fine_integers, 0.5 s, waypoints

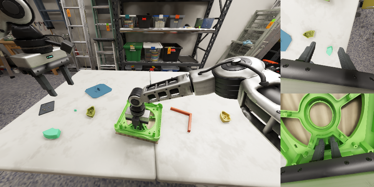R 412 32 32, -1 0 -100, -19 -98 0, 17. L 390 301 295, 0 0 -100, -98 17 0, 62. Base. Head 3 38. Camera 126 5 482, 79 4 -61, 5 -100 0
41181,3169,3204,31251,-3027,-100,1729,39032,30076,29468,20192,-24042,-57,6186,0,0,0,538,6620

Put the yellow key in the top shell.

41177,3169,5358,31350,-2902,-134,1679,39032,30074,29467,20192,-24043,-57,6186,1,2,2,648,6611
